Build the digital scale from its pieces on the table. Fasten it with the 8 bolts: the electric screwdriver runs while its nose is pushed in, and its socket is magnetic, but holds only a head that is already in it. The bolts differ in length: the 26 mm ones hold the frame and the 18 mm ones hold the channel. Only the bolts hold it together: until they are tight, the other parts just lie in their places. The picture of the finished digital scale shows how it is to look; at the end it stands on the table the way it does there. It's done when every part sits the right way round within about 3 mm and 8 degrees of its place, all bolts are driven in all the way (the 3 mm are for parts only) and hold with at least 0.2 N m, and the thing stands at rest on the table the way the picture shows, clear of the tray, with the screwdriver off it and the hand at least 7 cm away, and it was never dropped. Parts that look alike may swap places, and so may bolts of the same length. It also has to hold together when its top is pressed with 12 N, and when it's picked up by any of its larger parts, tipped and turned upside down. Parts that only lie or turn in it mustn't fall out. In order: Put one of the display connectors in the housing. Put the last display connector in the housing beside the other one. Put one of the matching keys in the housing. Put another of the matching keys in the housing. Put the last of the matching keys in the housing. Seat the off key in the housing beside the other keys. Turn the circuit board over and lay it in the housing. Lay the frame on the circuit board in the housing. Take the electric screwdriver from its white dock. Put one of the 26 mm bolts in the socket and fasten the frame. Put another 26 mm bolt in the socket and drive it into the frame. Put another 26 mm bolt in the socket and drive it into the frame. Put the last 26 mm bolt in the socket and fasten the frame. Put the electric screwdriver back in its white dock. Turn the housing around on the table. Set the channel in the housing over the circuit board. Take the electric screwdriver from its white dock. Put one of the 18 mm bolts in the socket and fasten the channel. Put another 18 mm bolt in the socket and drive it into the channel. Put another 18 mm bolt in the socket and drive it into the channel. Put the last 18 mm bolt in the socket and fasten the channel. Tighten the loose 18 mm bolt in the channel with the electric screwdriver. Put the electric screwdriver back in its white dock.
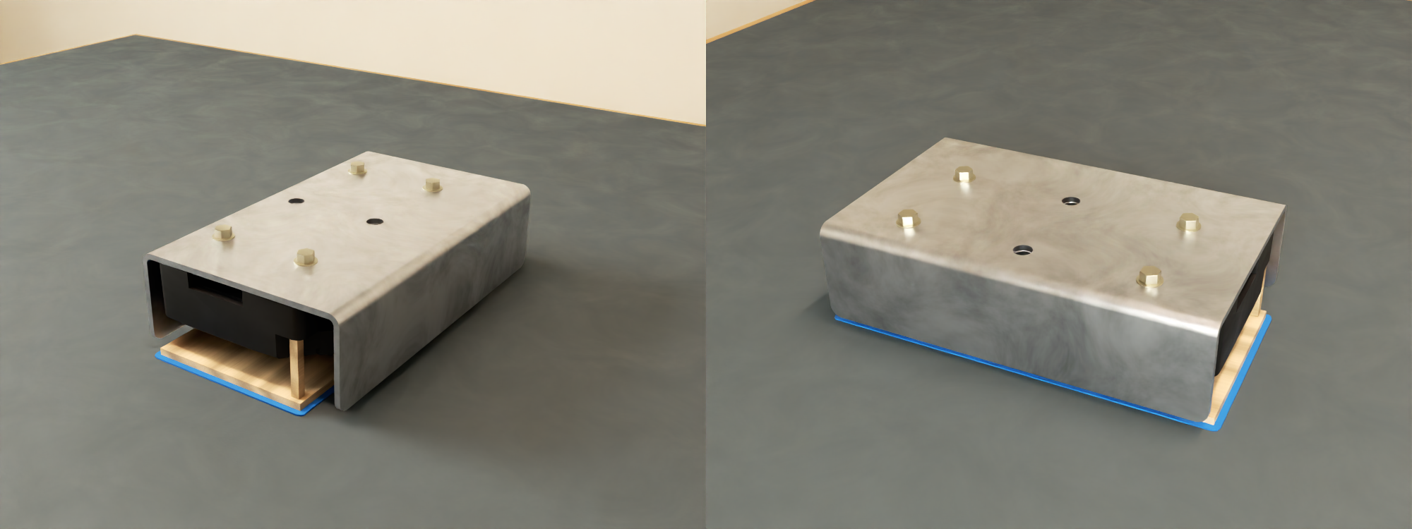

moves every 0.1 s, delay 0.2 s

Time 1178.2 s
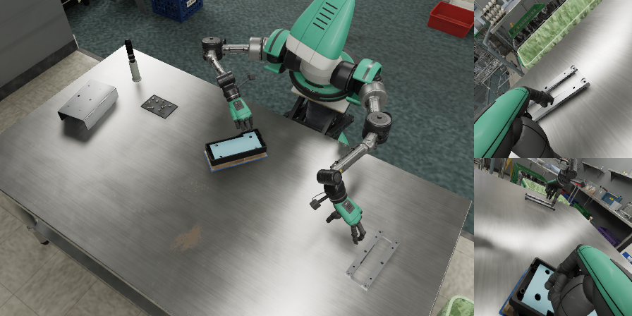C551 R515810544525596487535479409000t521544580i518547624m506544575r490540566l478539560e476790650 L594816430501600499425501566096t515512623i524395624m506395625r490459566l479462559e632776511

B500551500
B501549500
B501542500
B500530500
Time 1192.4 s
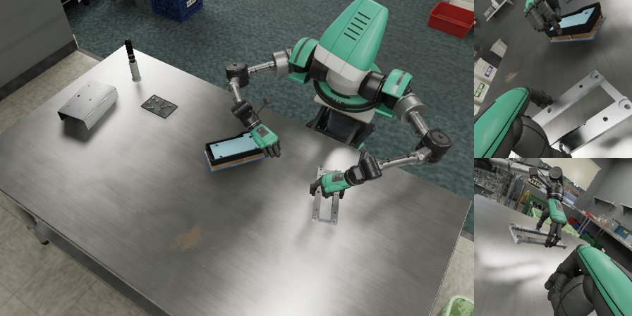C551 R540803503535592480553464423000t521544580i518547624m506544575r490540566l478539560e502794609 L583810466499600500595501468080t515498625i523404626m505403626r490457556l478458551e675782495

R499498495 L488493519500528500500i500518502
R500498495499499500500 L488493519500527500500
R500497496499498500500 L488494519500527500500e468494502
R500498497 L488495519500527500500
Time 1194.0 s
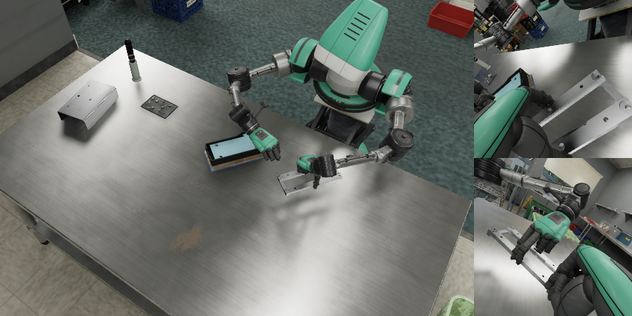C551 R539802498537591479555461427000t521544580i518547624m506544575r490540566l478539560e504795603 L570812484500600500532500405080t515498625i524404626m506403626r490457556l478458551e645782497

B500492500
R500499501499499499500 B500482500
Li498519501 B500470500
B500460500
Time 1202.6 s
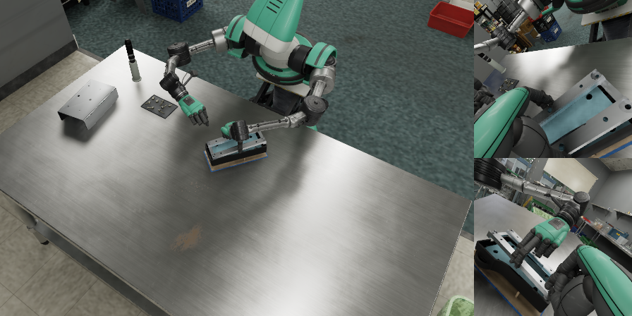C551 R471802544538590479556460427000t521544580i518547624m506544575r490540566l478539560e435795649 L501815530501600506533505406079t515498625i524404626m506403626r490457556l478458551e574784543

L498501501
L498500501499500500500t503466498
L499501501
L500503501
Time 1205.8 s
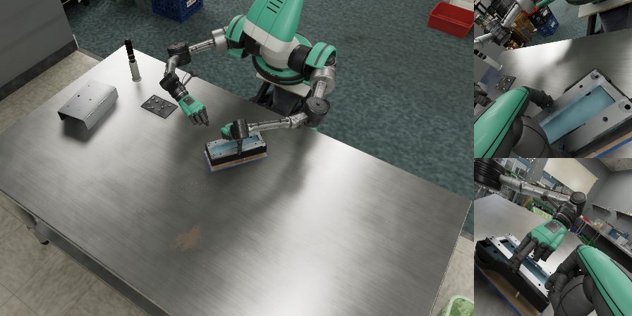C551 R471802544538590479556460427000t521544580i518547624m506544575r490540566l478539560e435795649 L501817530500600501532501405080t515498625i523404626m505403626r490457556l478458551e576785543

hold
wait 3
Lm501516499
hold
hold
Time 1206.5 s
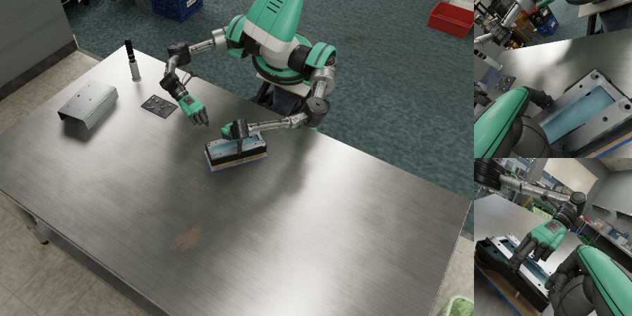C551 R471802544538590479556460427000t521544580i518547624m506544575r490540566l478539560e435795649 L501817530500600501532501405080t515498625i523404626m505403626r490457556l478458551e576785543

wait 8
Lm499516499
Lt503467497
hold
Lt503467498
hold
hold
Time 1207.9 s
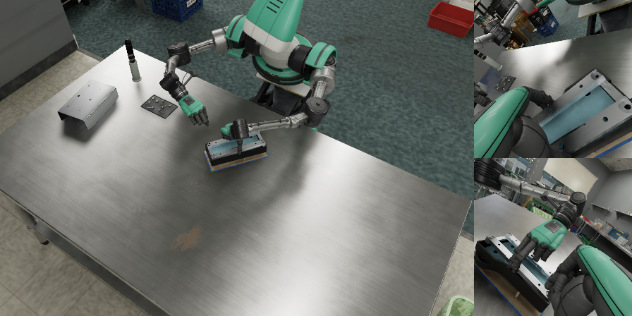C551 R471802544538590479556460427000t521544580i518547624m506544575r490540566l478539560e435795649 L501817531500600501532501405080t515498625i524404626m506403626r490457556l478458551e576785543

Lm500515499
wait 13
Lt502471499i499516502m500513500
Lt501488501i500507501m500505500
Lt500501500i500499500m500499500
Lt500501500
Lt500501500i500498500m500498500
Lt500501500i500499500m500498500
Li500499500
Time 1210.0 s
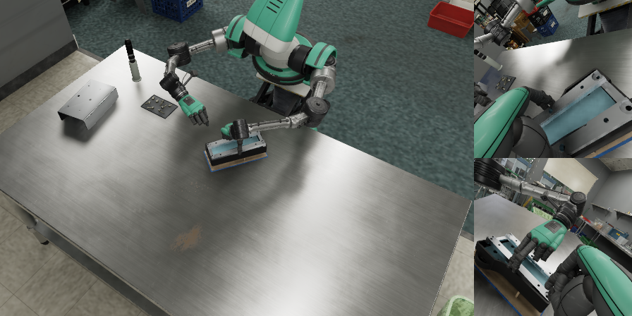C551 R471802544538590479556460427000t521544580i518547624m506544575r490540566l478539560e435795649 L501817530500600501532501405084t515501625i524402626m506401626r490457556l478458551e576785543

hold
hold
Lt500503500r500501502l500501501
Lt500504500r500502506l501502505
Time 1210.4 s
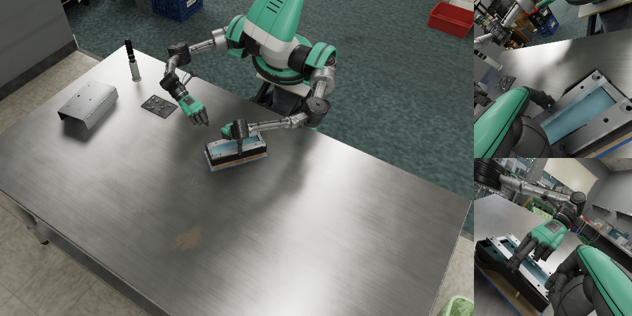C551 R471802544538590479556460427000t521544580i518547624m506544575r490540566l478539560e435795649 L501817530499600501532501405087t515502625i524400626m506400626r490457556l478458551e576785543

hold
hold
hold
hold
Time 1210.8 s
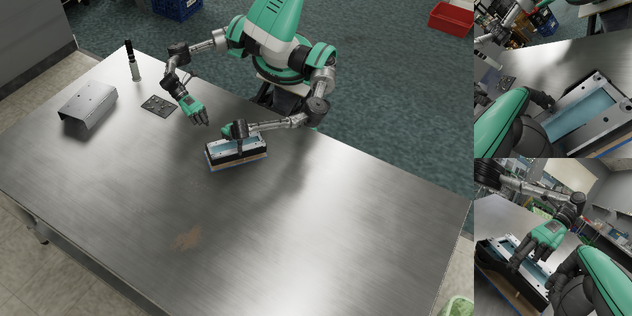C551 R471802544538590479556460427000t521544580i518547624m506544575r490540566l478539560e435795649 L501817530499600501532501405091t515506625i524400626m506400626r490459561l479460555e576785543

hold
hold
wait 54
L501500499r500500501l500500501
L501501497r500500502l500500502
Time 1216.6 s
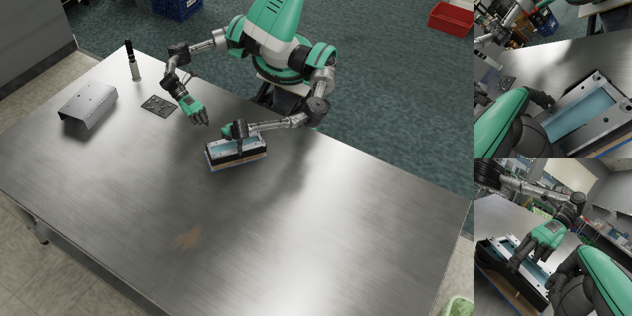C551 R471802544538590479556460427000t521544580i518547624m506544575r490540566l478539560e435795649 L501817530499600501532501405091t515506625i524400626m506400626r490459562l479460556e576785543

L500501499t500501500
L499500503i500501500r500500502l500500502
L499500504
Li500500499
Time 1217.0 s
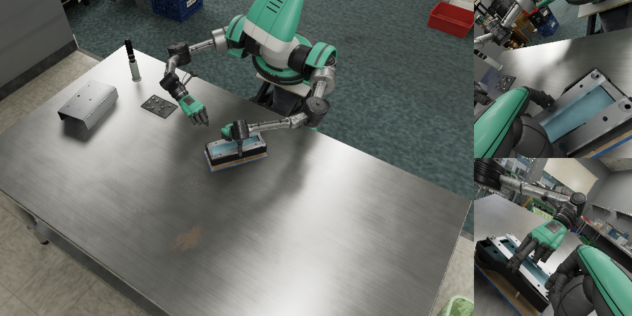C551 R471802544538590479556460427000t521544580i518547624m506544575r490540566l478539560e435795649 L501817530499600501532501405092t515507625i524400626m506399626r490459564l478461558e576785543

hold
hold
Li500499500
Lr500501501
Ll501500501
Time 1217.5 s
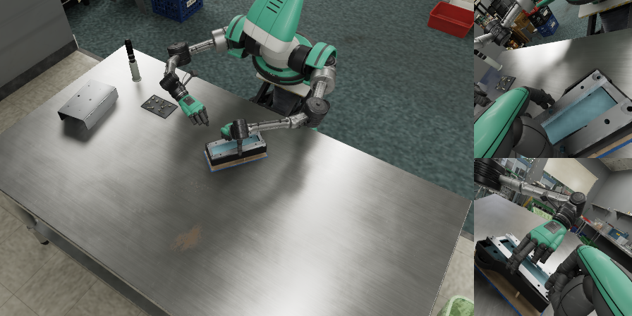C551 R471802544538590479556460427000t521544580i518547624m506544575r490540566l478539560e435795649 L500817531499600501532501405091t515506625i524400625m506400626r490460566l479461559e576785543

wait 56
Lt500498500i500503500m500502500
Li500502501m500501500
Lt500493501i500504501m500503500r500499498l500500499
Lt500491502i500505501m500504500r500500497l500500497
Lt500494501i500504500m500503500r500500497
Lt501494501i500503500m500503500r500500497l500500498
Lt501493501i500503500r500500497l500500498
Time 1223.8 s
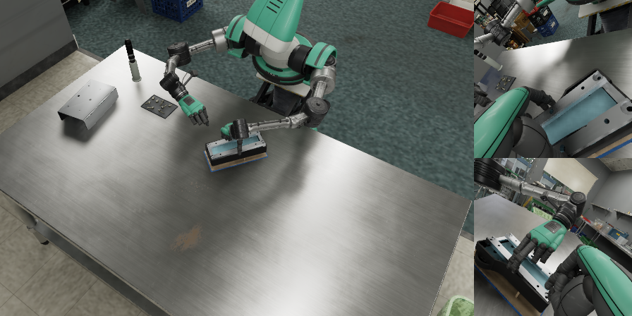C551 R471802544538590479556460427000t521544580i518547624m506544575r490540566l478539560e435795649 L500817531499600501532501405084t515503625i524404626m506403626r490460563l479460557e576785543

Lt501491501i499505501m500504500l500500498
Lt500490501r500499497l500499498
Lm500504500l501499498
Lr500499498l500499498
Li500505500m500504500r500499498l500499498
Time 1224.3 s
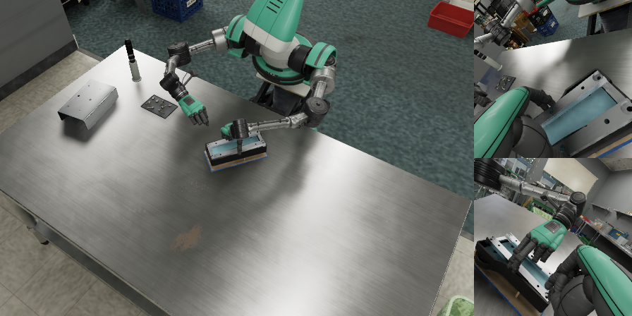C551 R471802544538590479556460427000t521544580i518547624m506544575r490540566l478539560e435795649 L500817531499600501532501405083t515502625i523404626m506403625r490459559l479460554e576785543

hold
Lr500499498l500499498
L501500501t500490501m500505500
L502500501i500505501r499499499
L502500501t501489501
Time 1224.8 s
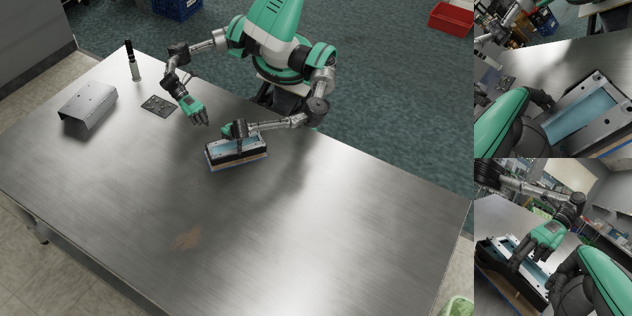C551 R471802544538590479556460427000t521544580i518547624m506544575r490540566l478539560e435795649 L500817531499600501532501405082t514502625i524405626m506404625r490458556l478458551e577785543

hold
Lt502489501r500499500
Lt501495501i500503500m500502500
Lt500501500i500500499m500501500r500501500
Li500499500m500499500r500501500
Lt500501500i500498500m500498500
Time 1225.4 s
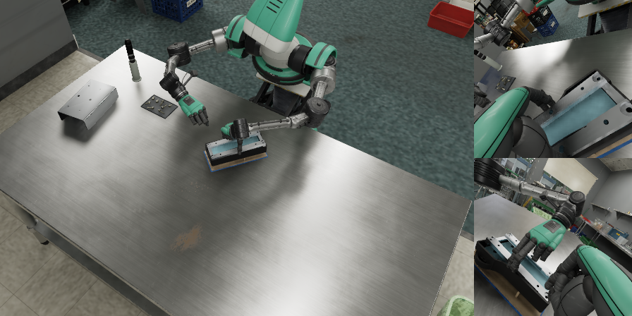C551 R471802544538590479556460427000t521544580i518547624m506544575r490540566l478539560e435795649 L501817531499600501532501405083t513502625i523405626m506404625r490457556l478458551e577786542

Lt500502500i500498501m500497500
hold
hold
hold
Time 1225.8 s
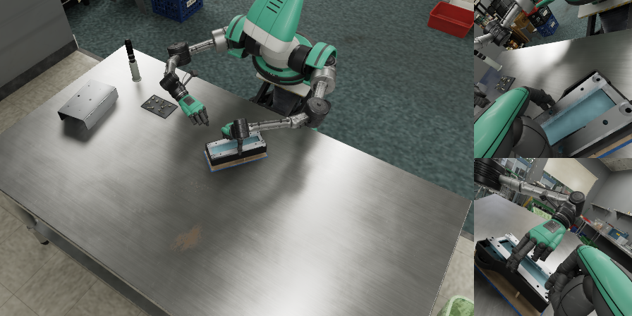C551 R471802544538590479556460427000t521544580i518547624m506544575r490540566l478539560e435795649 L501817531500600501532501405088t513505625i524402626m506401625r490458556l478458551e577786542

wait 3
L499500500
hold
L499500500
Li500500499
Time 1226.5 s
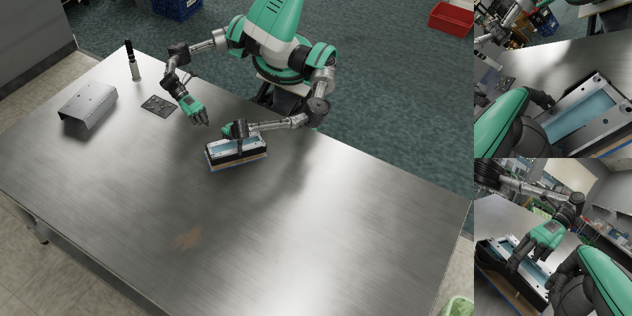C551 R471802544538590479556460427000t521544580i518547624m506544575r490540566l478539560e435795649 L501817531500600501532501405089t513506625i524402626m506401625r490458556l478458551e577786543

hold
Lt500499500
hold
Li500500501
hold
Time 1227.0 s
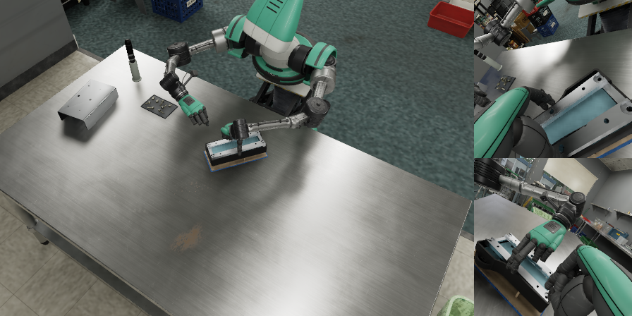C551 R471802544538590479556460427000t521544580i518547624m506544575r490540566l478539560e435795649 L501817531500600501532501405089t513506625i524402625m506401625r490458556l478458551e577786543

Lt501499501
hold
hold
hold
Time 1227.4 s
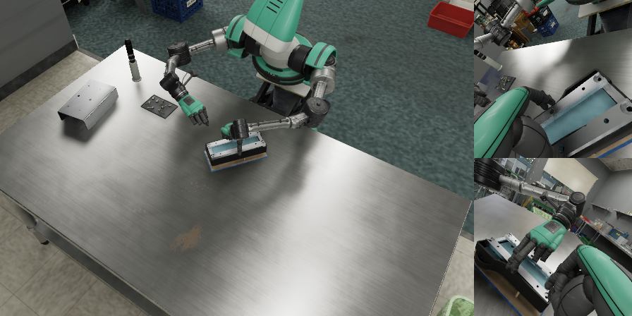C551 R471802544538590479556460427000t521544580i518547624m506544575r490540566l478539560e435795649 L501817531499600501532501405089t514505625i524401626m506401625r490458556l478458551e577786543

hold
Lt500499500
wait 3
Li499501499
hold
hold
Lt500498500
Li501500501
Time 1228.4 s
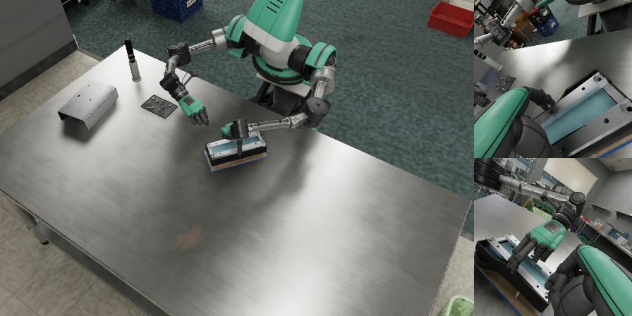C551 R471802544538590479556460427000t521544580i518547624m506544575r490540566l478539560e435795649 L501817531500600501532501405088t514505625i523402625m506401625r490458556l478458551e577786543

hold
Lt500497501
hold
Lt500497501
Lt500497500
Lt500497500
Lt500497500
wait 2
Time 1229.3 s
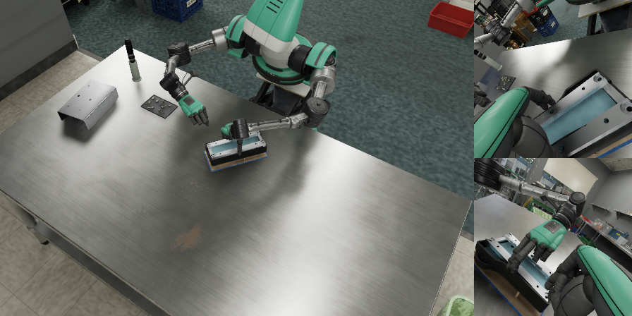C551 R471802544538590479556460427000t521544580i518547624m506544575r490540566l478539560e435795649 L501817531500600501532501405087t514503625i523401626m506401625r490458556l478458551e577786543

hold
hold
hold
hold
hold
hold
hold
hold
Li499500500
hold
hold
hold
hold
Lt501498501i501500500
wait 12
Lt500498500
hold
hold
hold
hold
hold
hold
hold
hold
L500500502
L500500504
L499500504
L499500503
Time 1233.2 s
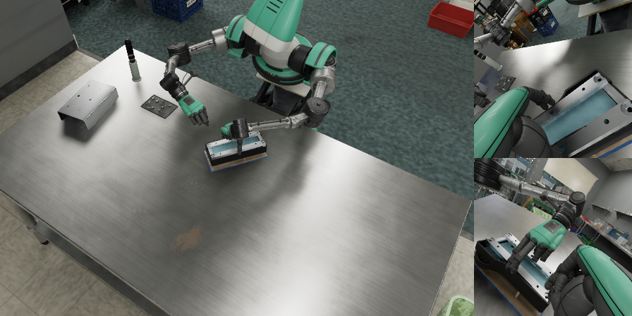C551 R471802544538590479556460427000t521544580i518547624m506544575r490540566l478539560e435795649 L501817532500600501532501405088t513504625i524401626m506401625r490458556l478458551e577786542

L500499500
L501499497
L501499497
hold
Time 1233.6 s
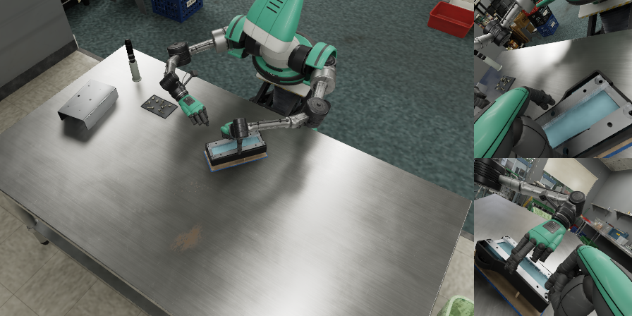C551 R471802544538590479556460427000t521544580i518547624m506544575r490540566l478539560e435795649 L500817532500600501532501405086t514503625i524401626m506401625r490458556l478458550e577786543

hold
Lt500502500
Lt500503500
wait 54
Lt501500499i500501499m500502500r500502510l501503509
Lt501500500i500499500
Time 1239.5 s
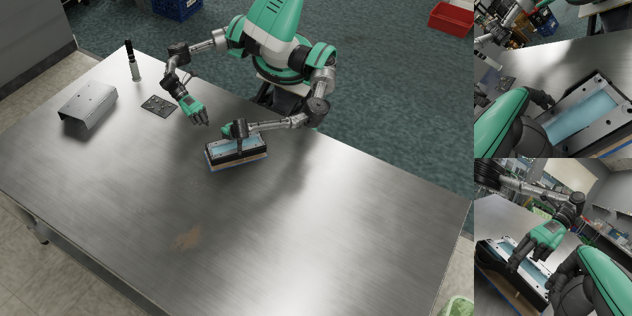C551 R471802544538590479556460427000t521544580i518547624m506544575r490540566l478539560e435795649 L501817531499600501532501405088t514505625i524401626m506401625r490458556l478458550e577786543

Lt501495501i500502500m500505500r500500506l500501505
Lt501489502i500506501m500507500r500499498l500499498
Lt501489501r500500497l500500497
Lt500495500i500502500m500502500r500500497l500500498
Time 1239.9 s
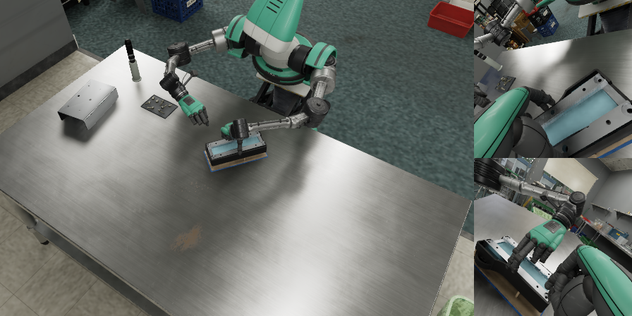C551 R471802544538590479556460427000t521544580i518547624m506544575r490540566l478539560e435795649 L501817531499600501532501405082t515502626i524404626m506405625r490459564l479460557e577786543

Li500502500m500501500r500500497l500500498
Lt500497500i500503500m500502500
Lt500496500r500499498l500499499
hold
Lt500495500i500503500m500503500r500499500
